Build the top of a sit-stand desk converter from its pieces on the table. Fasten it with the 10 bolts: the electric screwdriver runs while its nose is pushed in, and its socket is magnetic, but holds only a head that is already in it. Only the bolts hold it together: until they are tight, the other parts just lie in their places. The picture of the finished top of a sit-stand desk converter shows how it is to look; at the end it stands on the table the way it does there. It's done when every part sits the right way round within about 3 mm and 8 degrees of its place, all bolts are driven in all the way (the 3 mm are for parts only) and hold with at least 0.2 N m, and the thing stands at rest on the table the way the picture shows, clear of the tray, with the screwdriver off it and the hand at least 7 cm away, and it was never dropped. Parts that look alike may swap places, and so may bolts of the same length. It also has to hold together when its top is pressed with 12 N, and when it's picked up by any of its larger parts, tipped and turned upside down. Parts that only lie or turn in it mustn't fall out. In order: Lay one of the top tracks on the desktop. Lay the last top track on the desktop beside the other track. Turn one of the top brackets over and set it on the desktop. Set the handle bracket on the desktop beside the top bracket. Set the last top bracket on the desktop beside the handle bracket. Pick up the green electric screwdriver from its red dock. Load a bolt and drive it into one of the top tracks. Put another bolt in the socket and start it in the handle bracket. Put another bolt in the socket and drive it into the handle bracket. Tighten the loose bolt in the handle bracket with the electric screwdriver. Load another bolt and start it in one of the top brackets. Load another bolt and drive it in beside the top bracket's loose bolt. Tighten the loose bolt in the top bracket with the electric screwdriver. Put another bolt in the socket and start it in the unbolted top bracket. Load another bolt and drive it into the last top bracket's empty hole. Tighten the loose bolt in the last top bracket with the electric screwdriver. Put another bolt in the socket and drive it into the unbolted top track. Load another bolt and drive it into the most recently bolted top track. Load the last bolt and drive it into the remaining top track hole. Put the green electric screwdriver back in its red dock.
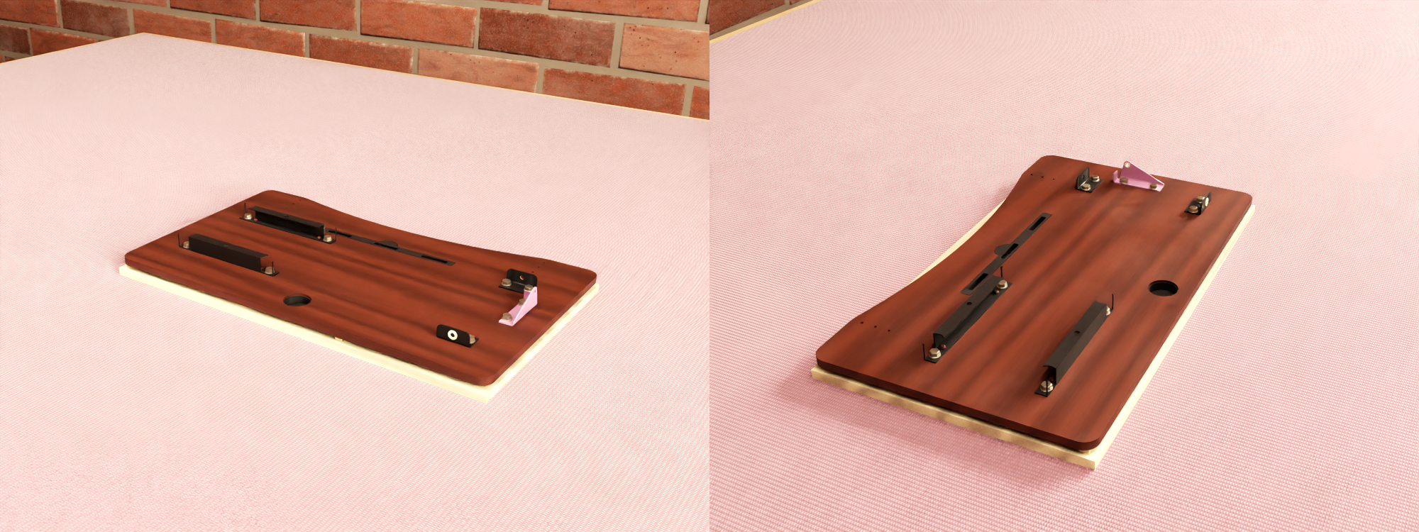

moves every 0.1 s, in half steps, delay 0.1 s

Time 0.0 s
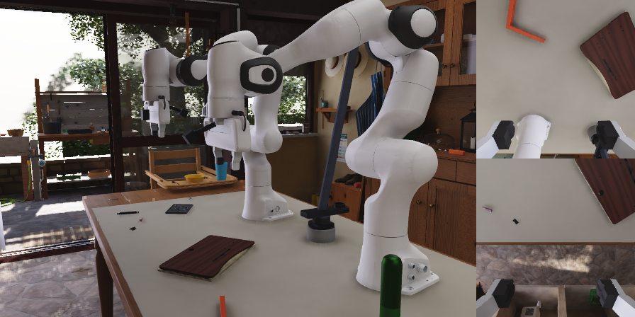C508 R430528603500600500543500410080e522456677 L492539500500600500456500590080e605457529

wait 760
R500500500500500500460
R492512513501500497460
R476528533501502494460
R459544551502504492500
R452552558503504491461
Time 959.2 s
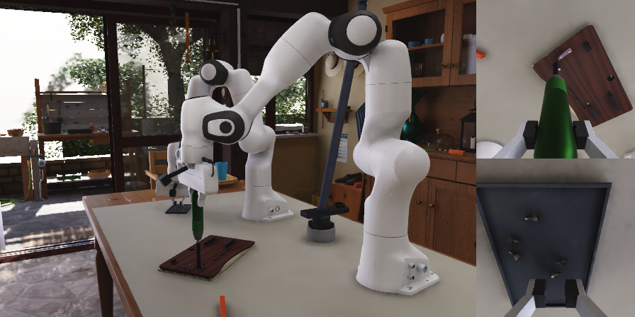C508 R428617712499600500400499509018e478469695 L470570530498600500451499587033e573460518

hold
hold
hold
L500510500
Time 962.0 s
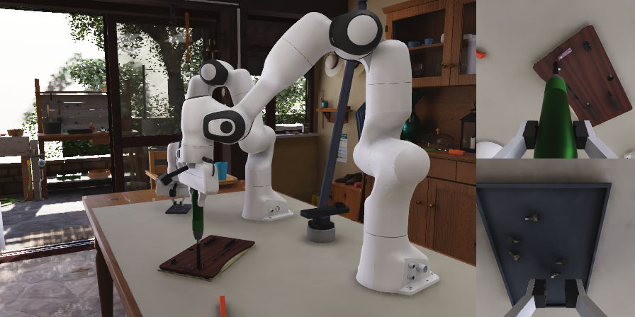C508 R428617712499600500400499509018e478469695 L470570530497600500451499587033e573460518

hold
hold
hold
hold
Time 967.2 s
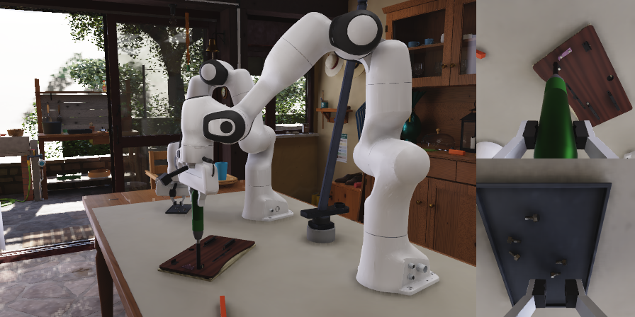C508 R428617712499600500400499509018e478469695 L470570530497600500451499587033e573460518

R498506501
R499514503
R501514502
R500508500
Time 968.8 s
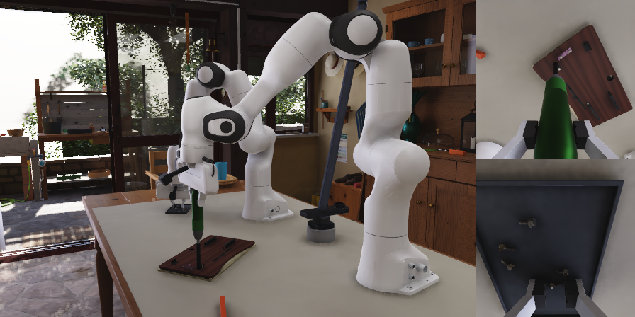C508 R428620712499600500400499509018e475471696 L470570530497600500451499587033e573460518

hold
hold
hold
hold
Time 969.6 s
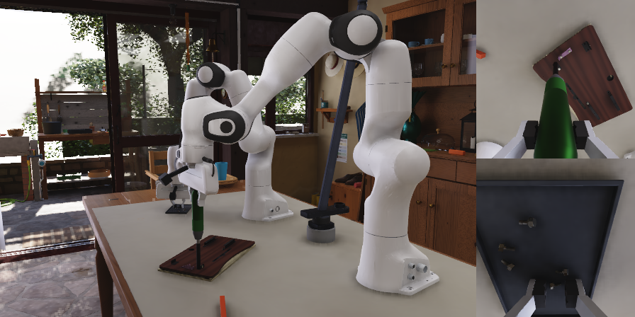C508 R428620712499600500400499509015e475471696 L470570530497600500451499587033e573460518

R500500500500500500497
hold
R500500500500500500497
hold
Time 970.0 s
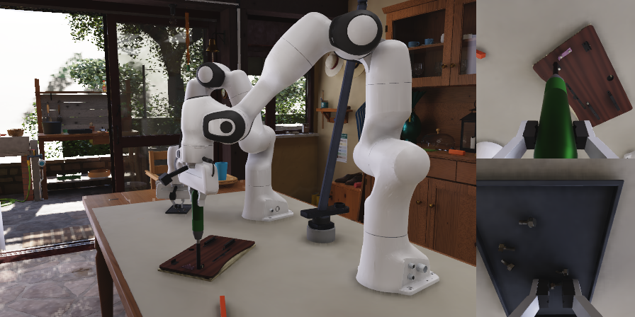C508 R428620712499600500400499509011e475471696 L470570530497600500451499587033e573460518

hold
hold
hold
hold
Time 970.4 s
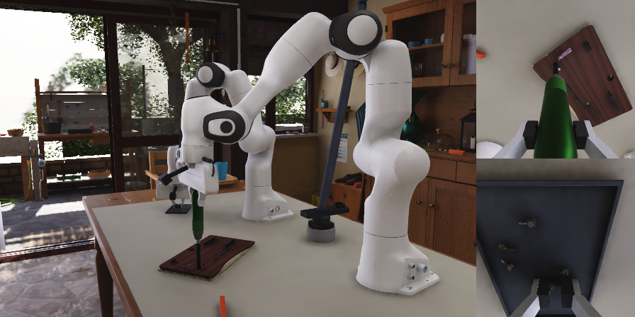C508 R428620712499600500400499509011e475471696 L470570530497600500451499587033e573460518

hold
hold
hold
hold
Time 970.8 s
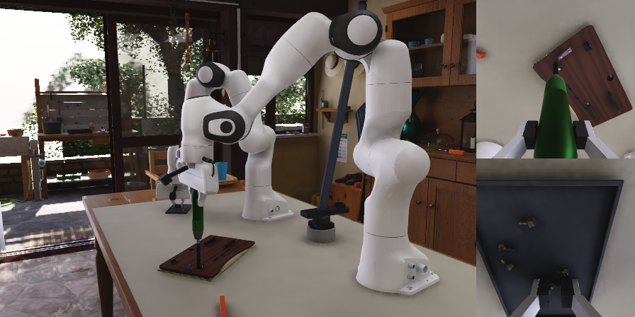C508 R428620712499600500400499509011e475471696 L470570530497600500451499587033e573460518

hold
hold
hold
hold
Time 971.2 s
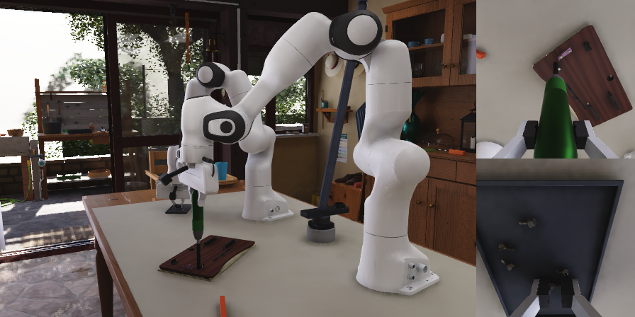C508 R428620712499600500400499509011e475471696 L470570530497600500451499587033e573460518

hold
hold
hold
hold
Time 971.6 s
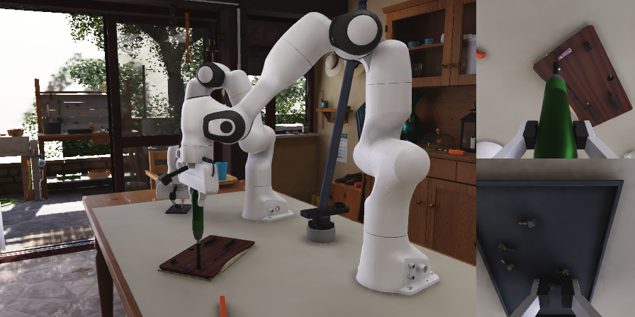C508 R428620712499600500400499509011e475471696 L470570530497600500451499587033e573460518

hold
hold
hold
hold
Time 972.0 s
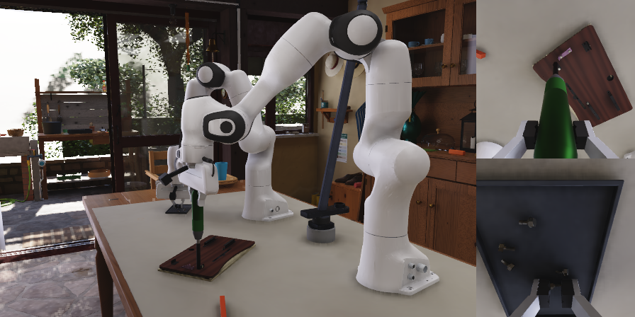C508 R428620712499600500400499509011e475471696 L470570530497600500451499587033e573460518

hold
hold
hold
hold
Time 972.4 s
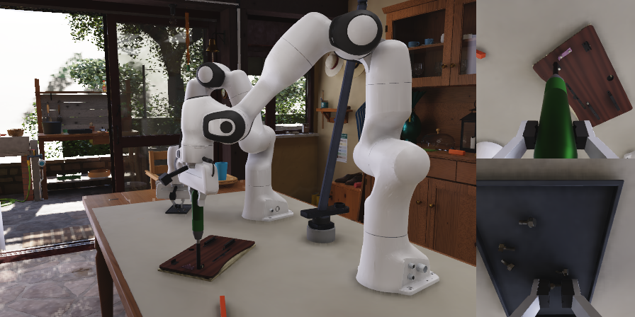C508 R428620712499600500400499509011e475471696 L470570530497600500451499587033e573460518

hold
hold
R501490504
R499478510
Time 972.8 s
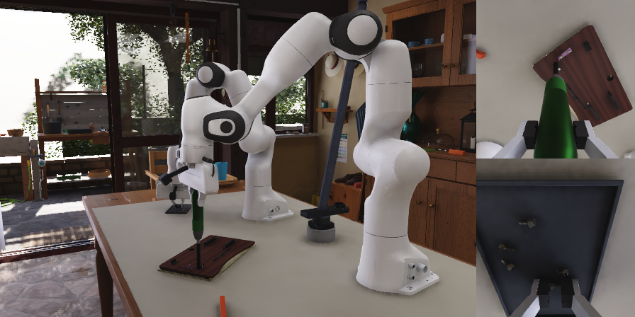C508 R428620712499600500400499509011e475471696 L470570530497600500451499587033e573460518

R499486513
R500508512
R501516509
R499510506
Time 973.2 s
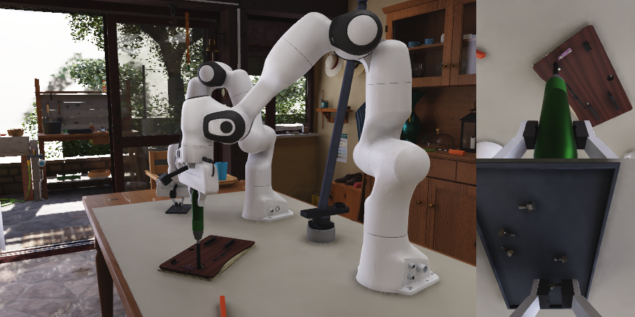C508 R428619714500600500400500509011e476470696 L470570530497600500451499587033e573460518

hold
hold
R500500500
hold
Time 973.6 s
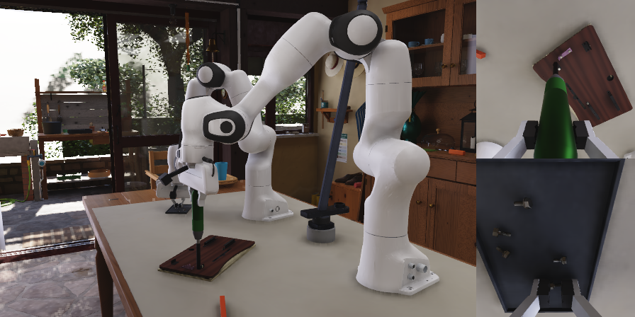C508 R427620715499600500400499509011e475471697 L470570530497600500451499587033e573460518

hold
hold
hold
hold
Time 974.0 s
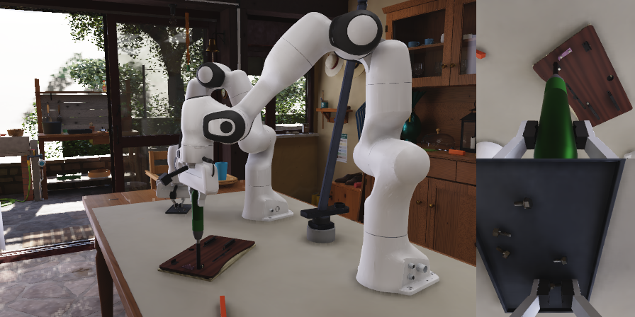C508 R428620715499600500400499509011e475471697 L470570530497600500451499587033e573460518

hold
hold
hold
hold
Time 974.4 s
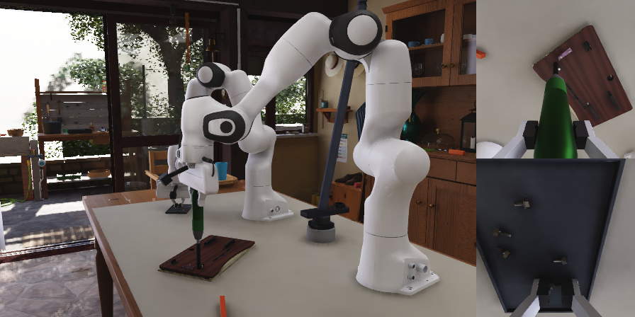C508 R428620715499600500400499509011e475471697 L470570530497600500451499587033e573460518

hold
hold
R500500500500500500509
hold
